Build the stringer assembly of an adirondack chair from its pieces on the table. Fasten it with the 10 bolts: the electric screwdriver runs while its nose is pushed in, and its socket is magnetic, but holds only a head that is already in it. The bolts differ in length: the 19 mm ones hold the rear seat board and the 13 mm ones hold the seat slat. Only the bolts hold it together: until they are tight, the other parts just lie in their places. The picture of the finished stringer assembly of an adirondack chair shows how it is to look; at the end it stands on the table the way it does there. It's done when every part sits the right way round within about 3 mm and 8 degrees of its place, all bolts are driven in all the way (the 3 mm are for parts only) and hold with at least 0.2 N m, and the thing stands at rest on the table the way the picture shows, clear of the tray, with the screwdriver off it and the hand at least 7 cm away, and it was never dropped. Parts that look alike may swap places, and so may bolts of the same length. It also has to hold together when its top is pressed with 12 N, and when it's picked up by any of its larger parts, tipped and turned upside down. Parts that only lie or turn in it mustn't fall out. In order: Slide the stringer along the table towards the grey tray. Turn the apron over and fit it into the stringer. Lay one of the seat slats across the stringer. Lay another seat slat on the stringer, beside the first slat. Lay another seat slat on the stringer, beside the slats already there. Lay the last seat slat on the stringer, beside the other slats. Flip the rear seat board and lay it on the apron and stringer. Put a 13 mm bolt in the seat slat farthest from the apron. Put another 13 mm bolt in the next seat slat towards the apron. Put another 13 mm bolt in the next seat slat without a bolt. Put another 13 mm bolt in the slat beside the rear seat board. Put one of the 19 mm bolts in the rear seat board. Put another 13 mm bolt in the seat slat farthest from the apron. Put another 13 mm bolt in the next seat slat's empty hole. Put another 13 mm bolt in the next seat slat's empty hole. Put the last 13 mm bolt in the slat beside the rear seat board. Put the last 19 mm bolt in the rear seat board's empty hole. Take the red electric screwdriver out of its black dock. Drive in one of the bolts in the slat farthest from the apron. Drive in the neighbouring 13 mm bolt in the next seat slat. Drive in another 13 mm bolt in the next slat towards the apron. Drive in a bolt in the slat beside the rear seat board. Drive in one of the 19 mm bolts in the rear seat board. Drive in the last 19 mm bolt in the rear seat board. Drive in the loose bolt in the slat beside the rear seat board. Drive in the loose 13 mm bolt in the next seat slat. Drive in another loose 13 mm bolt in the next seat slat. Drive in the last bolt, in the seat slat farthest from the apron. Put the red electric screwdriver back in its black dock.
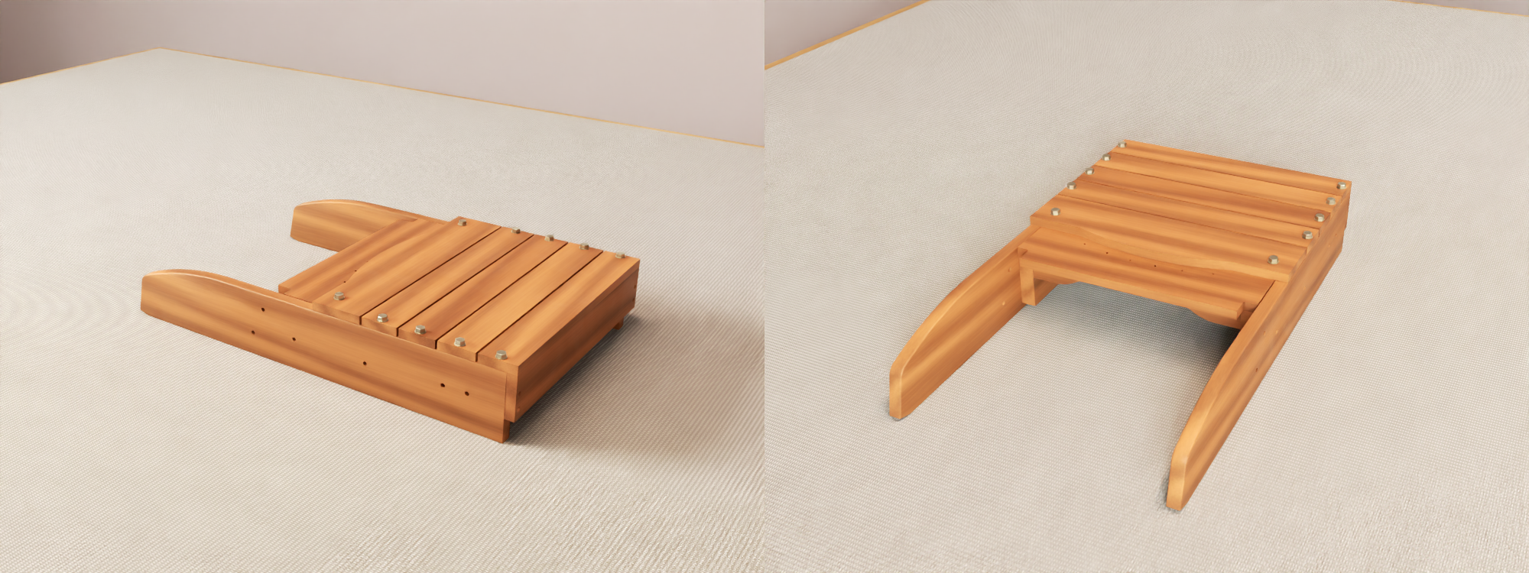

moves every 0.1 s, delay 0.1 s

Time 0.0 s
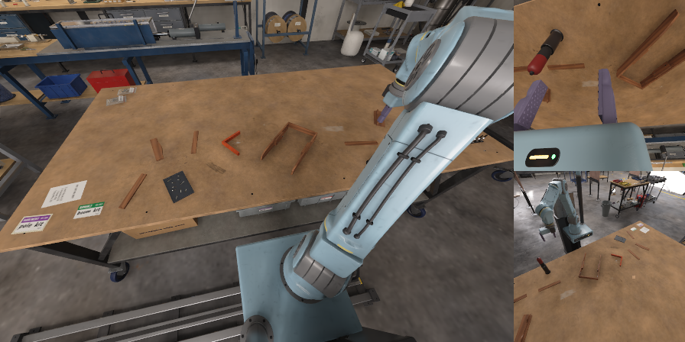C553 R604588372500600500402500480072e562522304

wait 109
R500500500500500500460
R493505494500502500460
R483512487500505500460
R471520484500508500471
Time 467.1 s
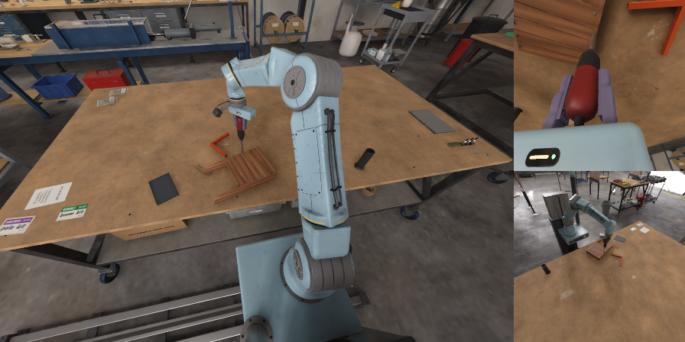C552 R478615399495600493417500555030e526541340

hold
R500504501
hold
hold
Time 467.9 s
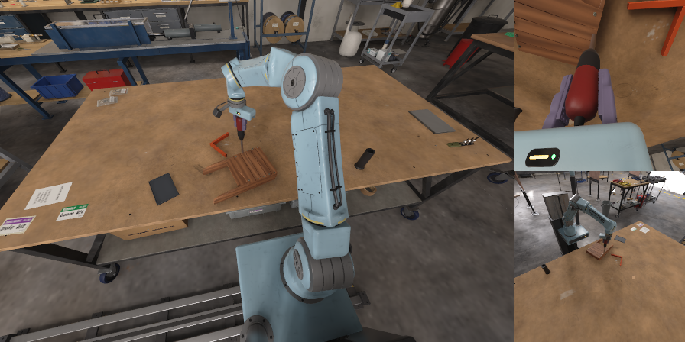C552 R478615399495600493417500555030e526541340

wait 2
R500501500
R501498500
R504498497502500503500
R509499494504501506500
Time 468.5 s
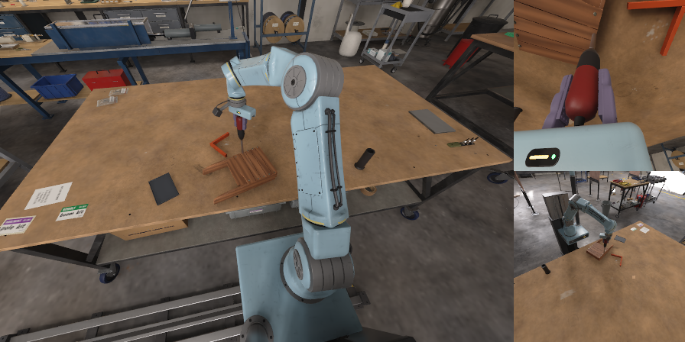C553 R478614399494600493417499555030e527541339

R514499491506501509500
R516500489507500511500
R517500488508500511500
R517501489507500510500
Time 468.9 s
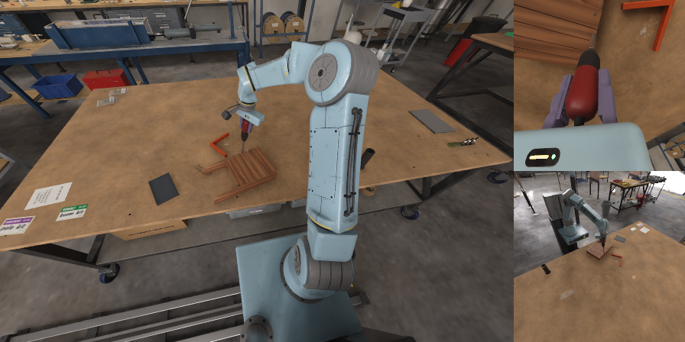C553 R484614395478597504419479555030e536534332

R517502490506500510500
R515502491506500508500
R510500493504499505500
R506495497501499502500
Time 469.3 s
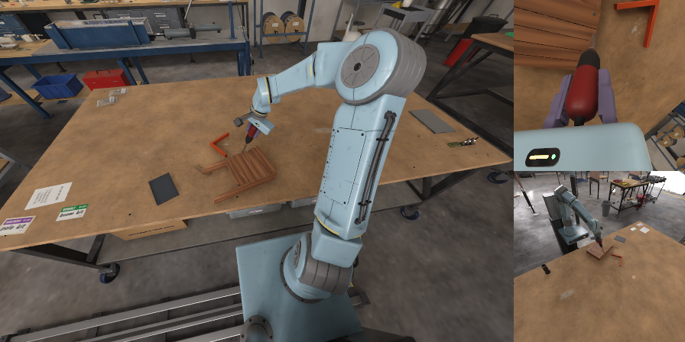C553 R490615391463592514424462552030e547529324

R502488499
R500481502499500498500
R496478512495500492500
R493479521491500486500
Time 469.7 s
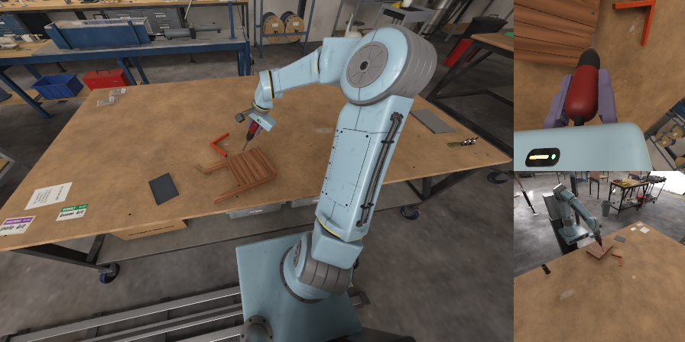C552 R491609391465593512422464552030e548528322

R491485526489500483500
R491493526488500482500
R492500523489500484500
R494509513494500491500e476519519
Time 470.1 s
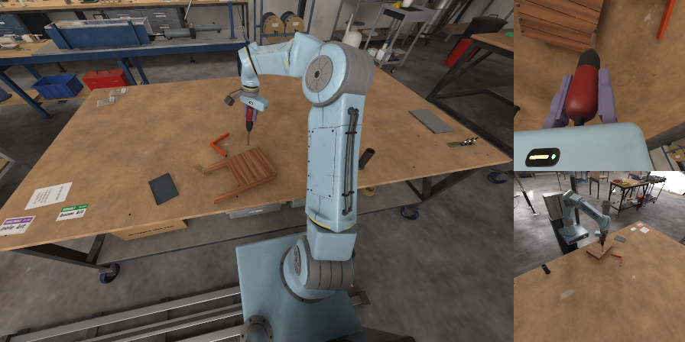C553 R488604402489599495417494555030e536535333

R498514503
R500509499
hold
R499499500
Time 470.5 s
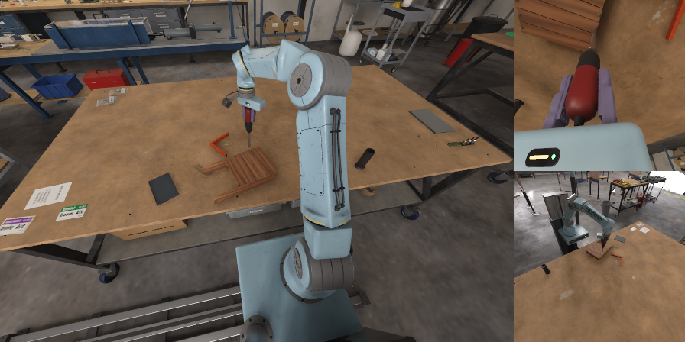C553 R487608404494600492417499555030e530540338

hold
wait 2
R499500499
R496505497
R493509495
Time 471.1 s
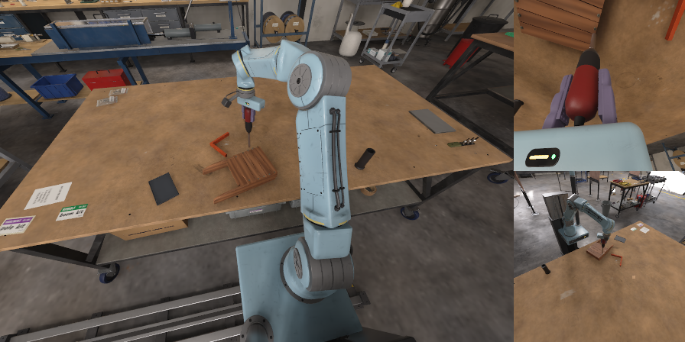C553 R486608404494600492417499555030e529540339

R494509496
R498506498
R500503500
R501502500
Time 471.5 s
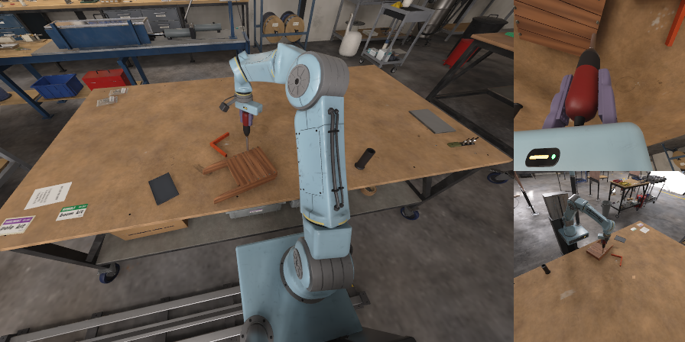C553 R484612402494600492417499555030e529540339

R501501500
R500502500
hold
R500503500
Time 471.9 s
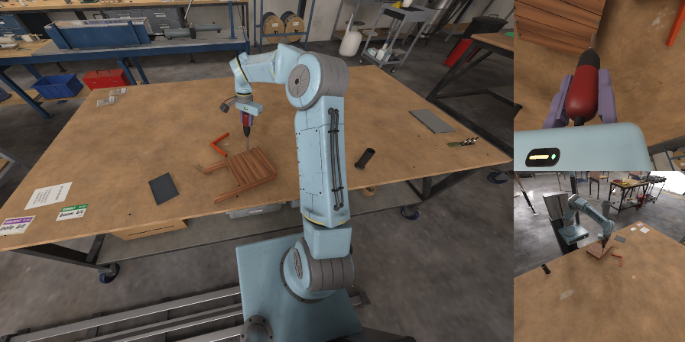C553 R484612402494600492417499555030e529541339

hold
R500504500
hold
hold
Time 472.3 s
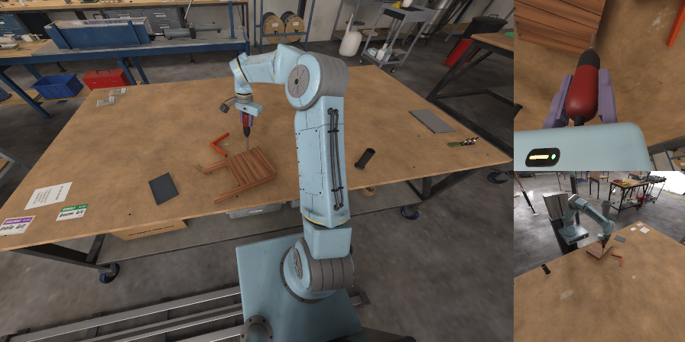C553 R484612402494600492417499555030e529541339

hold
R501504500
hold
R500504499
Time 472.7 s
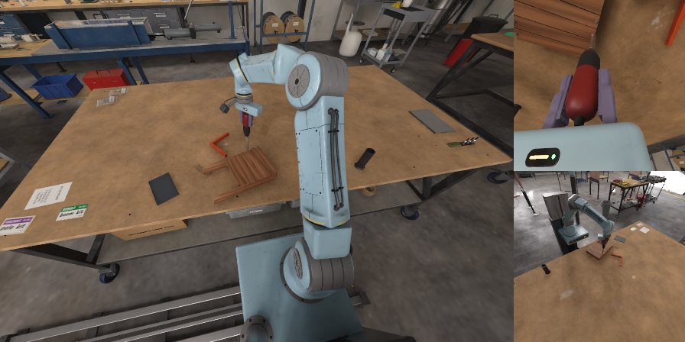C553 R484612403494600493417499555030e529541339

hold
hold
hold
hold
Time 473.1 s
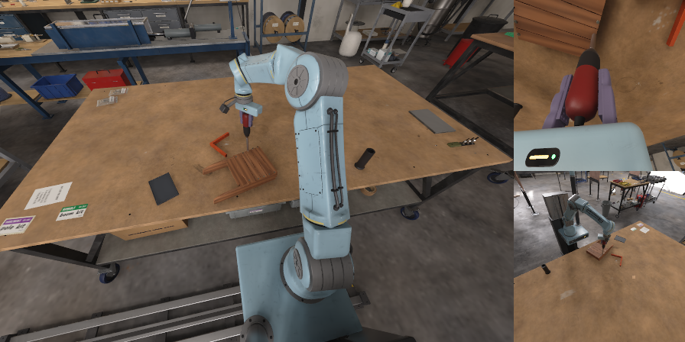C553 R484613402495600493417500555030e528541339

R500503500
hold
hold
R500503500
